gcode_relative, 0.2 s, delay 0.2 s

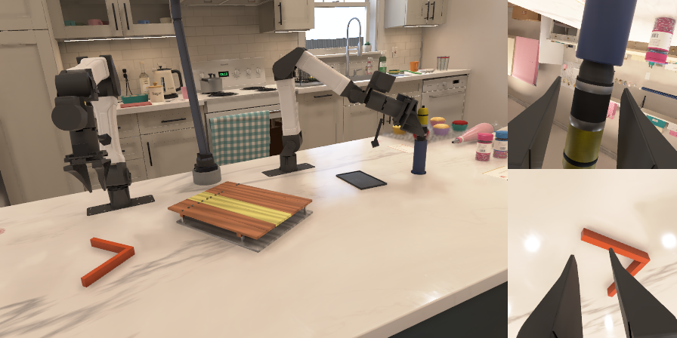R 252 -350 131, 17 -4 -99, 22 98 0, 30. L 345 636 141, 60 71 -38, -77 64 -1, 55. Camera 1169 -317 412, -88 38 -30, 41 91 -7

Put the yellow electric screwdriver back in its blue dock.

T2 G91 G1 X-5.1 Y-25.0 Z2.1 A-1.6 B1.3 C-1.6 S54.5
